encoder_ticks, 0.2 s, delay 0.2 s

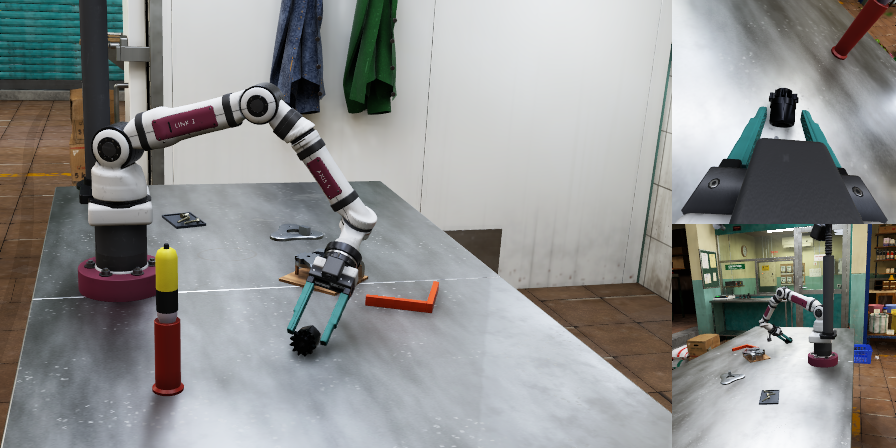R joints 25 65 79 -77 79 106, 308 -345 790, -50 -60 -63, -84 51 18, 50. Camera -17 -1705 1391, 25 93 -28, 97 -25 4
2332,2784,2949,1169,2949,3251,50

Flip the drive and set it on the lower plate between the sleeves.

2332,2794,2945,1169,2943,3259,50
